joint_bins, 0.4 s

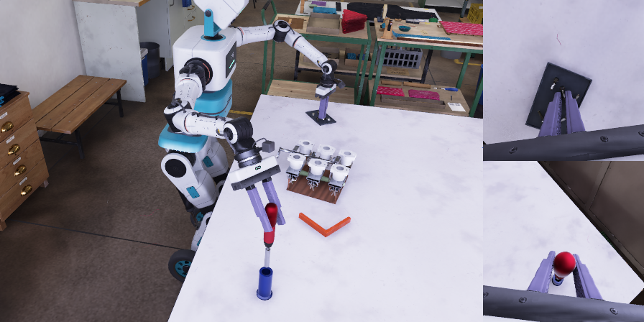R joints 93 84 -71 49 73 -69 4, 439 -840 285, 46 -40 -79, -66 -76 0, 34. L joints 93 40 -119 70 -77 66 0, 552 325 24, 0 0 -100, -44 -90 0, 9. Torso joints 333. Base. Camera 501 -1699 1041, -15 82 -55, 98 19 2

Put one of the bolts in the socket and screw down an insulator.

128 128 128 128 128 128 128 0 123 126 128 125 127 124 128 19 128 128 128 128
